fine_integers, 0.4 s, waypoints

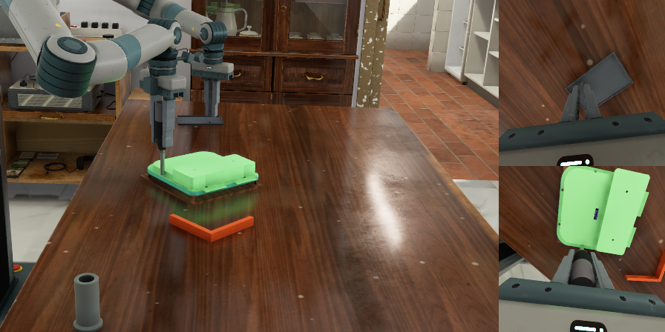R 437 -292 124, -1 -1 -100, 62 -78 0, 35. L 561 291 38, 0 -1 -100, -91 41 0, 11. Base. Camera 544 -1973 654, 6 94 -33, 100 -5 4
43722,-29229,12433,29620,10381,-142,3516,56119,29050,3828,17109,-26312,107,1137,0,0,0

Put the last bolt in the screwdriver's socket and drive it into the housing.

43536,-29791,12657,30086,10547,541,2505,56104,29088,2362,17110,-26314,102,1137,7,5,3
